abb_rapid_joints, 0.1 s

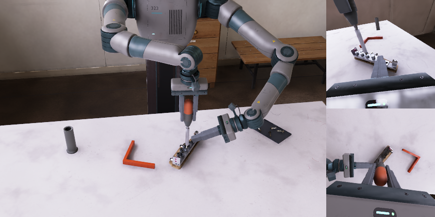R joints 93 0 -90 61 -86 92 60, 687 71 197, -3 0 -100, 3 -100 0, 35. L joints 65 44 -93 81 -26 45 -100, 631 108 42, 2 -92 -39, -100 -2 0, 0. Torso joints 673. Base. Camera 1829 -33 1032, -82 1 -57, 1 100 -1
T_ROB_R: MoveAbsJ [92.8,0.4,-90.0,61.5,-86.3,91.7,59.6], vmax, fine, tool0;
T_ROB_R: g_MoveTo 35.1;
T_ROB_L: MoveAbsJ [64.5,44.5,-92.8,80.6,-25.9,44.8,-100.1], vmax, fine, tool0;
T_ROB_L: g_MoveTo 0.0;
Set_torso [673.3];
Set_base [0.0,0.0,0.0];

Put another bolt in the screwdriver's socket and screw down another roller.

T_ROB_R: MoveAbsJ [92.4,0.4,-90.2,61.4,-86.4,91.5,59.5], vmax, fine, tool0;
T_ROB_R: g_MoveTo 25.3;
T_ROB_L: MoveAbsJ [64.6,44.3,-93.4,80.5,-26.5,44.6,-99.8], vmax, fine, tool0;
Set_base [-0.1,0.0,0.0];
